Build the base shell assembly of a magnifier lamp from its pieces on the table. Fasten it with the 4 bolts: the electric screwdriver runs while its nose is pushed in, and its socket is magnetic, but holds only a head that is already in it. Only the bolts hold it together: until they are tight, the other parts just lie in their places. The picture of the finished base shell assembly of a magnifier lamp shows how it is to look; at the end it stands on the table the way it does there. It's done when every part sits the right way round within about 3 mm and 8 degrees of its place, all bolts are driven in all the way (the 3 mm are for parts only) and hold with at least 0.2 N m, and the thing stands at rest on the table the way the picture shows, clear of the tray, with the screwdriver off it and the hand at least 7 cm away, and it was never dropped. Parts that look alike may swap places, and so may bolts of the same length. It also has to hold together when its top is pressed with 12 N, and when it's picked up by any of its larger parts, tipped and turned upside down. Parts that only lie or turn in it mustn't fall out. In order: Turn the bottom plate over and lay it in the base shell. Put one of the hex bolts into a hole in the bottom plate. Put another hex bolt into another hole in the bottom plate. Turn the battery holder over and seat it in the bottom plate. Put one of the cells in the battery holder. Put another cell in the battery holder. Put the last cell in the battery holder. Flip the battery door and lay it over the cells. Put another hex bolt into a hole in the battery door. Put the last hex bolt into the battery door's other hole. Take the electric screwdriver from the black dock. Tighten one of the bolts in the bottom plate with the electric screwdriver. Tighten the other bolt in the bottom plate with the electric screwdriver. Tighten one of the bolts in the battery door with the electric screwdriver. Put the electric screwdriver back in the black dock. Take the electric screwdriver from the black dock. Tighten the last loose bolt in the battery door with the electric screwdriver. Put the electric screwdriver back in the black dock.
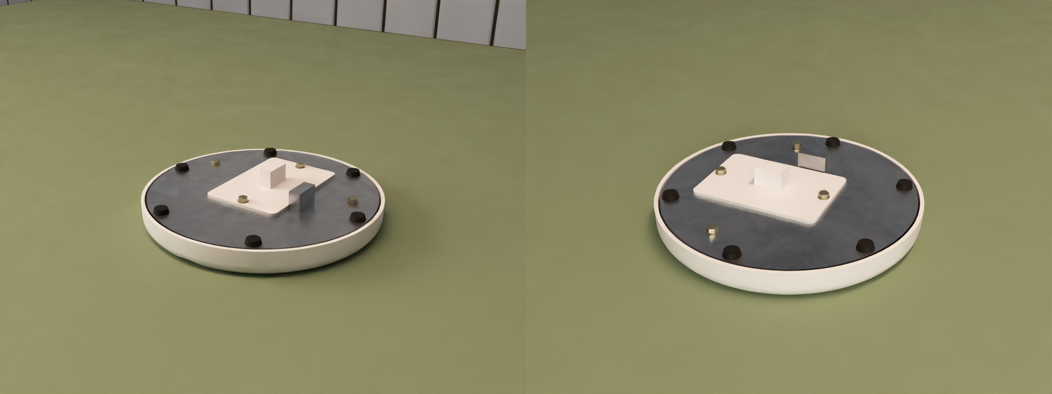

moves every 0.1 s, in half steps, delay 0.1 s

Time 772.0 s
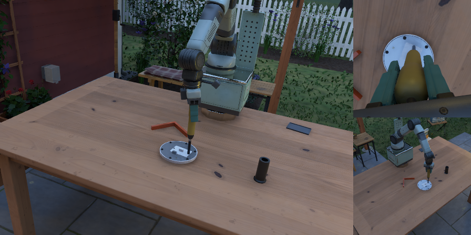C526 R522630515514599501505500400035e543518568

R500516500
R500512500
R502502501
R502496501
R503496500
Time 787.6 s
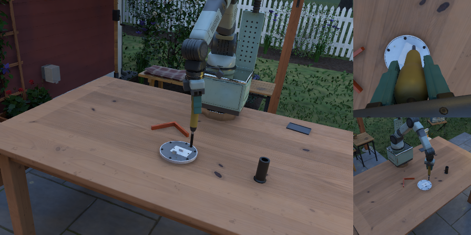C526 R526617514514599502514500401035e547512574

R564426469499480502500
R577436469499478502500
R584454469500478500500
R594464466500478500500
R592480465500480500500
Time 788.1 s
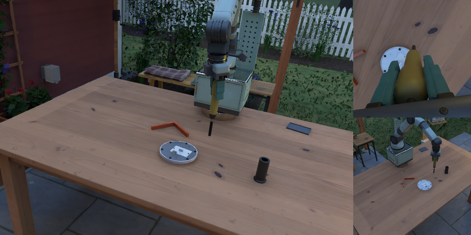C526 R545600506512599504532500405035e556510576

R597490463500480500500
R596498460500480500500
R596502460500480500500
R596506460500480497500
R595512462500480497500
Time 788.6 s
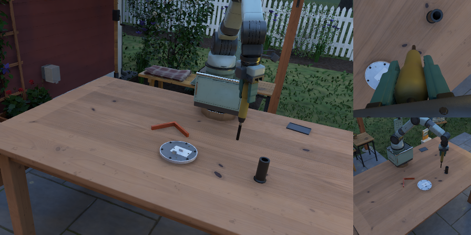C526 R570599496511599507549501413035e566516568

R591520464500480500500
R582530465500482500500
R562534475500488500500
R531532486498494499500
R509520495
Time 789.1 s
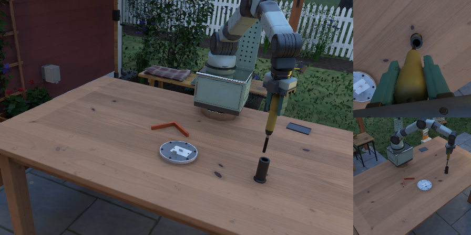C526 R590606488510599509561501421035e574527560

hold
R499500502
hold
hold
hold
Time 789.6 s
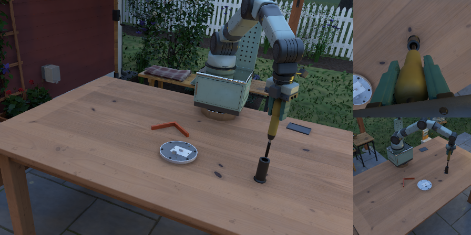C526 R591608487511599508561500421035e573527560

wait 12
R500502500
R497512500
R497522500
R497530500
R500536500
